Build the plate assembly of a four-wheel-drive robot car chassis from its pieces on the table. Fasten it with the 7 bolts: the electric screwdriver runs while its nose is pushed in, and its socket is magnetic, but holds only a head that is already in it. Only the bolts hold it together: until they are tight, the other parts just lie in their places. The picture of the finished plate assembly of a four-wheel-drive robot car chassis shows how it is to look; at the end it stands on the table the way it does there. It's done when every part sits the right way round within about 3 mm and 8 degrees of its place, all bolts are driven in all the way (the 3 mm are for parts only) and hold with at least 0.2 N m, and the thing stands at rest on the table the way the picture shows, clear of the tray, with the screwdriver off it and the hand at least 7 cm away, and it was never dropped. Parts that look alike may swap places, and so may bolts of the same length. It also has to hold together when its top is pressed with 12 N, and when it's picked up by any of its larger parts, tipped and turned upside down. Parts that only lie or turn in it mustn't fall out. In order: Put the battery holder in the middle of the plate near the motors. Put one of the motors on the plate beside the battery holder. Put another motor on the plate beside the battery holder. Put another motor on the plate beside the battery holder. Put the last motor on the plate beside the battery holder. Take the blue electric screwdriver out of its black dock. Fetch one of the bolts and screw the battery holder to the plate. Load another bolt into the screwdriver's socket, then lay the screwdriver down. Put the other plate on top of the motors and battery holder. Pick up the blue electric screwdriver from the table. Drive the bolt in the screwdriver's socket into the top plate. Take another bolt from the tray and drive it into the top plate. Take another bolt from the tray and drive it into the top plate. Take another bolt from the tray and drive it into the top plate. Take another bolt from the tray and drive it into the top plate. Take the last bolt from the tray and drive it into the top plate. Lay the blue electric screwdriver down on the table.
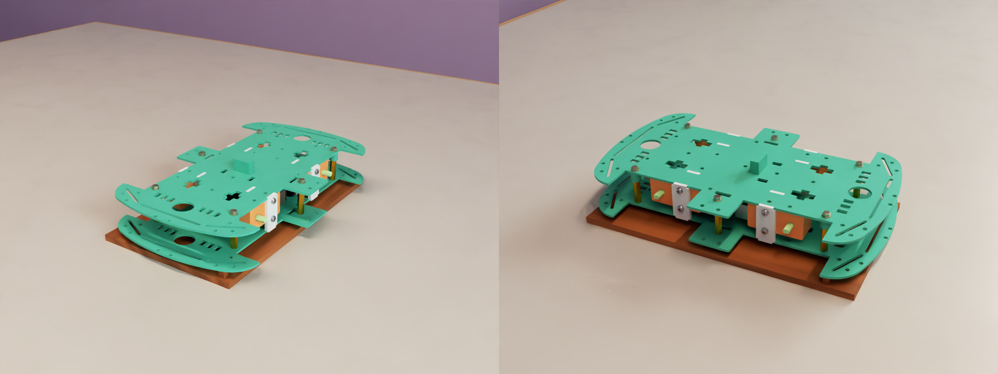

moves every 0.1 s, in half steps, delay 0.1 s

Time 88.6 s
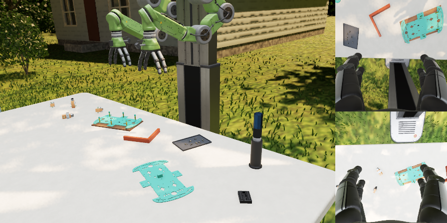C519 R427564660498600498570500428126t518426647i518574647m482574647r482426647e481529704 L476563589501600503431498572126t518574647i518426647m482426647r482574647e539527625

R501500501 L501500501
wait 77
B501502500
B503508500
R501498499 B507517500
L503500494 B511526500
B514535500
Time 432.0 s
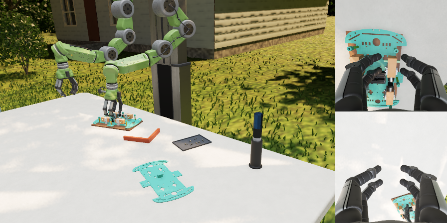C519 R346602646502600498573500568042t518471647i518529646m482528647r482472647e402555696 L416627618496600506540496591043t519530647i518470646m482470646r482530646e489545646

L501496499
hold
L501498501
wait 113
L501498501
L501492501
L501482501e504504502
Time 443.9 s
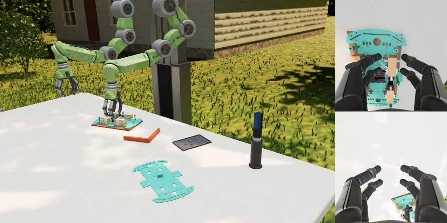C519 R346602646502600498573500568042t518471647i518529646m482528647r482472647e402555696 L416626618496600506540496591043t519530647i518470646m482470646r482530646e489544646

L501464501e508508503
L503448497500502500500e508506503
L507438478500504500500e501500499
Re501494501 L512444457499506499500e493502493
L518458430499508499500
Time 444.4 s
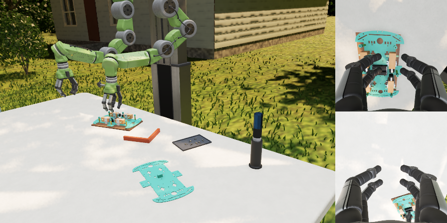C519 R346602647502600498573500569042t518471647i518529646m482528647r482472647e402556696 L416617616495600506541497591043t519530647i518470646m482470646r482530646e491545646

L521472413497512497500
L529482401497514497500
L535484398497514497500
L543486399496514496500
L550486403494516497500
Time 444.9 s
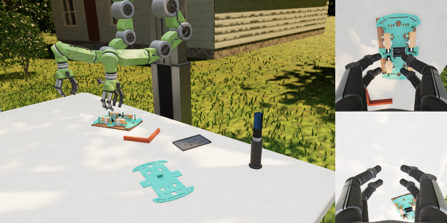C519 R346602646502600498573500568042t518471647i518529646m482528647r482472647e402555696 L423609594497600505550497586043t519530647i518470646m482470646r482530646e486545640

L557486411494516497500
L566486418496516496500
L576486426496514496500t500499500m500501500r500499500
L582486433496516496500
L589484441494516497500e513508485
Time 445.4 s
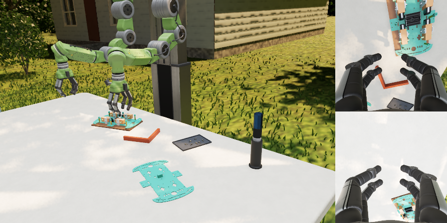C519 R346602646502600498573500568042t518471647i518529646m482528647r482472647e402555696 L438606572501600503561497579043t519530647i518470646m482470646r482530646e485544632

L596482448496514496500
L596484456497514497500
L588482463497512497500
L569490475497510497500
L546494485497506497500
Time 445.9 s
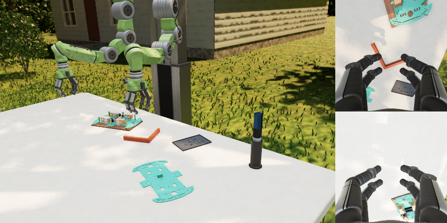C519 R346602646502600498573500568042t518471647i518529646m482528647r482472647e402555696 L462602559502600501571498570043t519529647i518470646m482471646r482529646e489545629

L524498494
hold
hold
hold
hold
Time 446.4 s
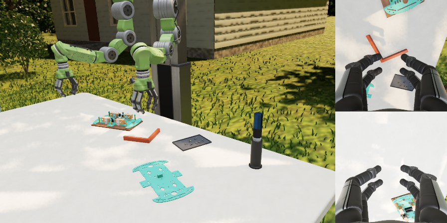C519 R346602646502600498573500568042t518471647i518529646m482528647r482472647e402555696 L468602556504600499573498568043t519529647i518470646m482471646r482529646e490545629

hold
B501503502
B502508507
B504516514
B507524522
B509533529
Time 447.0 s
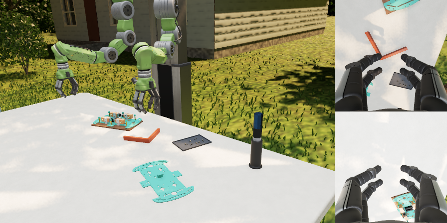C519 R348602642502600498572500570042t518471647i518529646m482528647r482472647e404555692 L472601554504600499572498570043t519529647i518470646m482471646r482529646e493545627

B511540536
B512547542
B514553548
B515558552
B516562555
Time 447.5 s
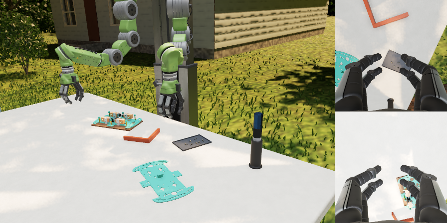C519 R368602606503600499562500579042t518471647i518529646m482528647r482472647e416555663 L502602535504600500562498579043t519529647i518470646m482471646r482529646e514545610

B516565558
B516567560
B516568562
B517569562
B517568561
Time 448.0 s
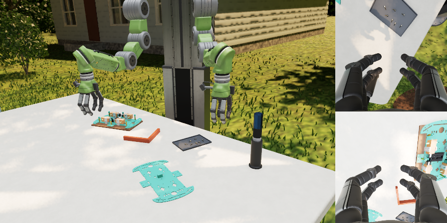C519 R408602557503600499544500590042t518471647i518529646m482528647r482472647e443555623 L554602515504600501544498590043t519529647i518470646m482471646r482529646e550545591

B516566559
B515562556
B515558553
B514553548
B513548543
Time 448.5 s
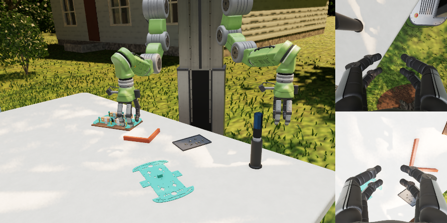C519 R458602517502600500525500597042t518471647i518529646m482528647r482472647e478555589 L609602507503600502525498597043t519529647i518470646m482471646r482529646e588545580

B511541537
B509534530
B507526523
B505518516
B503509509
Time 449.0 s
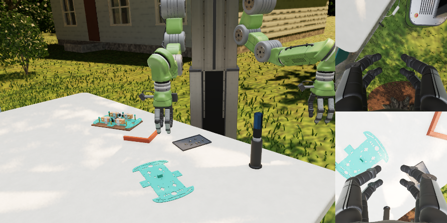C519 R491602498502600500513500599042t518471647i518529646m482528647r482472647e502555572 L643602507503600502513498599043t519529647i518470646m482471646r482529646e613545577

R494500503499500499500
hold
hold
hold
hold
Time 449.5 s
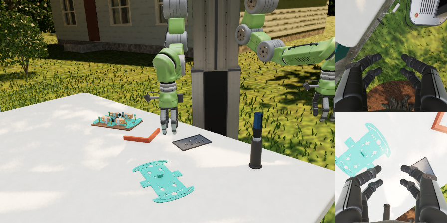C519 R494602497503600500511500599042t518471647i518529646m482528647r482472647e505555571 L645601507503600502511498599043t519529647i518470646m482471646r482529646e615545577

hold
hold
hold
hold
hold
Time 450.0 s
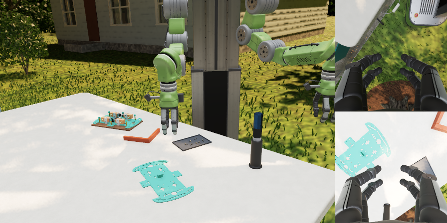C519 R495602496503600500511500599042t518471647i518529646m482528647r482472647e505555571 L646602507503600502511498599043t519529647i518470646m482471646r482529646e616545577

hold
hold
hold
hold
hold
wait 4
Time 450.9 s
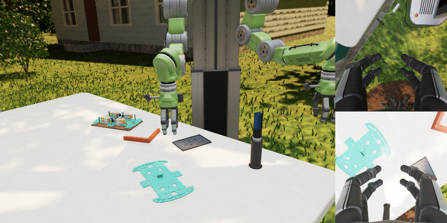C519 R495602496503600500511500599042t518471647i518529646m482528647r482472647e505555571 L646602507503600502511498599043t519529647i518470646m482471646r482529646e616545577

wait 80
R504498502500506497500
R508498500497516494500r500499500
R517500501496532487500m500501500
R527500500494548478500
R534498499493560474500t500499500i500501500m500501500r500499500
R537496499493566471500
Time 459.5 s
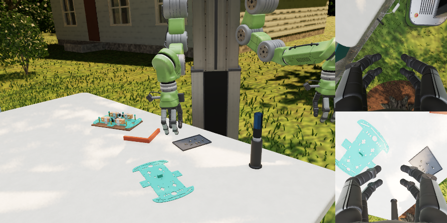C519 R499602496511599496531500595042t518471647i518529646m482529647r482471647e505555572 L646602507503600502511498599043t519529647i518470646m482471646r482529646e616545577

R538496498494566467500i500501500m500501500r500499500
R538498498497566464500
R538500498502566463500t500499500i500501500m500501500r500499500
R538500498505566461500
R538500498508564461500i500501500m500501500r500499500
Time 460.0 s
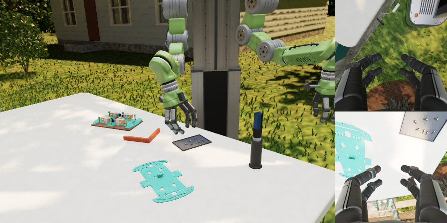C519 R510602496532593481578486562044t518470647i518530646m482530647r482470647e504556580 L646602507503600502511498599043t519529647i518470646m482471646r482529646e616545577

R538500498511562458500
R541500498513560455500t500499500i500501500m500501500r500499500
R541500498516558453500
R541500498518556451500i500501500m500501500
R540500499521554451500
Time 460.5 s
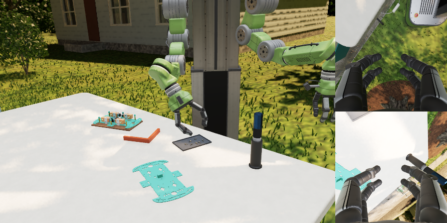C519 R523601494550580468586450510046t518469647i518531646m482531647r482469647e505558587 L646602507503600502511498599043t519529647i518470646m482471646r482529646e616545577

R538502500522550450500t500499500i500501500m500501500r500499500
R538500498524548449500
R538500498527546446500i500501500m500501500r500499500
R538500498528542445500
R540502499531540445500t500499500i500501500m500501500r500499500
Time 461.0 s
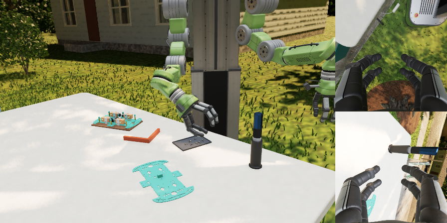C519 R534600493565563457551422463048t518468647i518532646m482532647r482468647e506559592 L646602507503600502511498599043t519529647i518470646m482471646r482529646e616545577

R540500499532536444500
R540500499535534441500m500501500r500499500
R540502499535530441500
R541502498537526439500
R541500498537524439500i500501500
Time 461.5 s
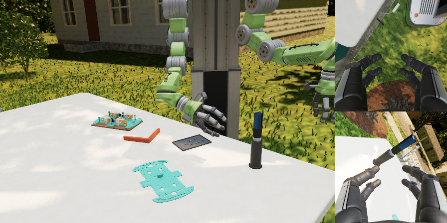C519 R545599491577541451494428431050t518467647i518533646m482533647r482467647e507561595 L646602507503600502511498599043t519529647i518470646m482471646r482529646e616545577

R540500496538520438500t500499500m500501500r500499500
R540502496540514437500
R538502498540510440500
R537500496537510442500
R530500497531508453500
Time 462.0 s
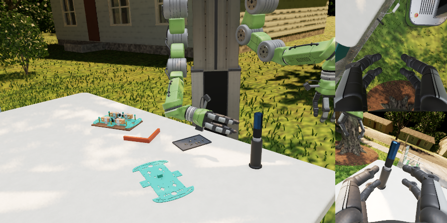C519 R555598489584516448454472416051t518466647i518533646m482534647r482466647e508563592 L646602507503600502511498599043t519529647i518470646m482471646r482529646e616545577

R521500500521506467500
R511500501512502481500
hold
R500498503500500497500
hold
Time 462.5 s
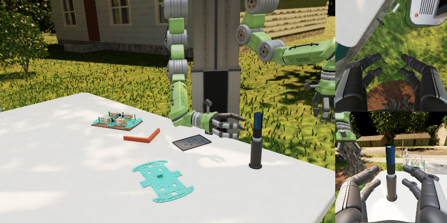C519 R559598487584503446446501416051t518466647i518533646m482534647r482466647e508564590 L646602507503600502511498599043t519529647i518470646m482471646r482529646e616545577

hold
hold
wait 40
R501498501500502500500
R510498499500508500500
R519498497500514500500
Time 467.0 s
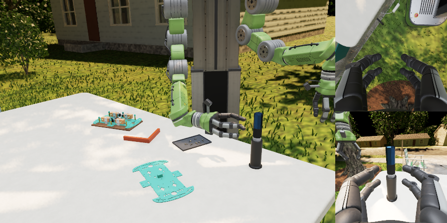C519 R560598487584503445445501416051t518466647i518533646m482534647r482466647e508564591 L646602507503600502511498599043t519529647i518470646m482471646r482529646e616545577

R530498494500524500500
R536498495500530500500
R533500497500526500500
R523500498500520500500
hold
